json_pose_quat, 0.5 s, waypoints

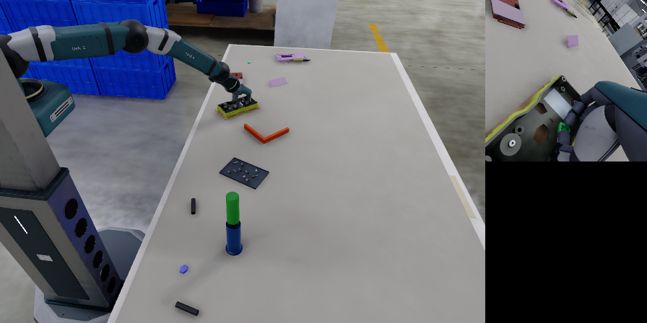R 559 -559 773, -4 -1 -100, 69 -73 -2, 4, tips 17 33 106, 18 59 108, 6 44 66. Base. Camera -666 -729 1551, 74 10 -66, 14 -99 0
{"arm": {"position": [0.559, -0.559, 0.773], "rotation": [0.003, -0.929, -0.369, 0.019], "gripper": 0.004, "thumb": [0.017, 0.033, 0.106], "index": [0.018, 0.059, 0.108], "middle": [0.006, 0.044, 0.066]}, "base": [0.000, 0.000, 0.000]}

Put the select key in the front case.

{"arm": {"position": [0.560, -0.557, 0.773], "gripper": 0.001, "thumb": [0.017, 0.034, 0.106], "index": [0.019, 0.055, 0.106], "middle": [0.006, 0.044, 0.067]}}
